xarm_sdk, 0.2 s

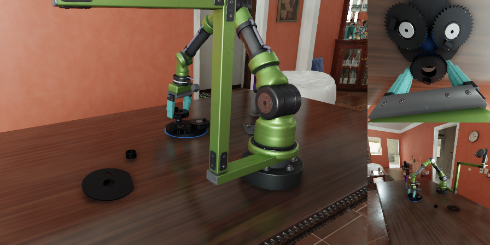R 487 7 822, 14 4 -99, -27 96 0, 83. Camera -494 604 1175, 80 -51 -33, -54 -84 0
arm.set_servo_cartesian([487.0, 6.7, 821.6, -179.9, 8.1, -164.4])
arm.set_gripper_position(754)

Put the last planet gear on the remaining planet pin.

arm.set_gripper_position(663)
